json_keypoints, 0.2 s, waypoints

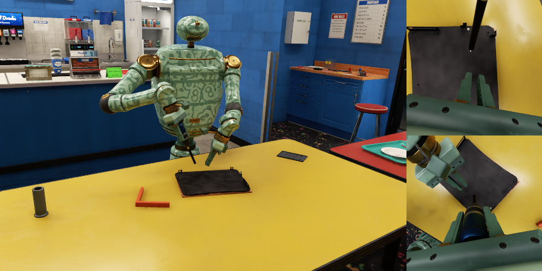R 465 -169 211, 18 36 -91, 70 -70 -14, 36. L 495 -61 87, -17 -37 -91, -91 41 0, 12. Base. Camera 1794 -624 661, -88 36 -30, 37 93 3
{"right": {"points": [443.6, -212.6, 321.0, 444.9, -149.4, 215.2, 484.4, -188.5, 207.3]}, "left": {"points": [515.1, -16.2, 196.7, 480.2, -54.6, 87.4, 509.3, -67.6, 87.3]}, "base": [0.0, 0.0, 0.000]}

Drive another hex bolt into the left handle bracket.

{"right": {"points": [467.9, -203.1, 320.7, 473.7, -171.1, 204.8, 486.0, -187.0, 202.8]}, "left": {"points": [502.1, 4.2, 184.3, 471.5, -38.3, 75.1, 501.8, -48.1, 75.1]}}
